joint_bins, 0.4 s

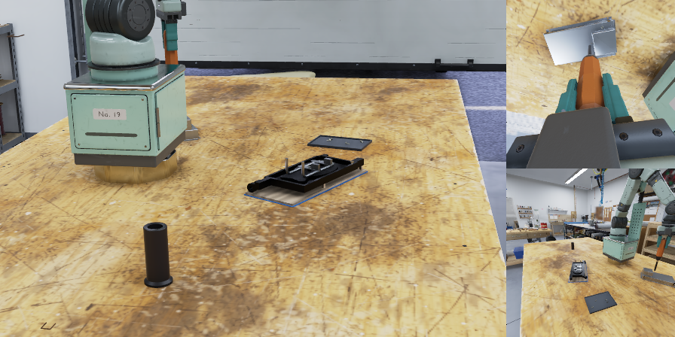R joints -64 21 31 125 -17 38 77, -5 345 253, 0 0 -100, 50 -87 -1, 32. Camera 637 -1728 570, -19 94 -30, 98 19 -2

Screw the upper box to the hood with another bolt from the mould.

125 140 127 130 112 119 144 0
